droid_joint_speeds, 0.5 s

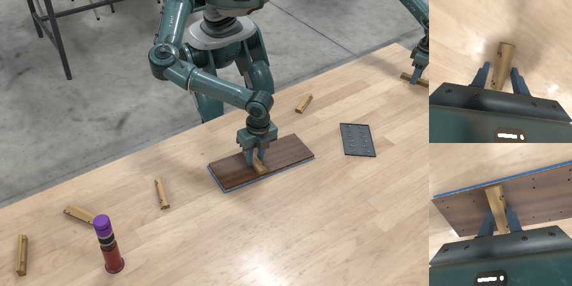R joints 65 43 -75 77 -107 83 -141, 530 -282 30, 0 1 -100, 11 99 1, 27. L joints 78 57 -102 58 -84 68 20, 510 496 16, 1 0 -100, 33 -94 0, 46. Torso joints 360. Base. Camera 1198 -865 949, -60 39 -70, 54 84 1

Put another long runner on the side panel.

[0.00, 0.00, 0.00, 0.00, 0.00, 0.00, 0.00, 1.00, 0.00, 0.00, 0.00, -0.01, 0.00, 0.00, -0.01, 0.99, 0.000, 0.000, 0.000, 0.000]
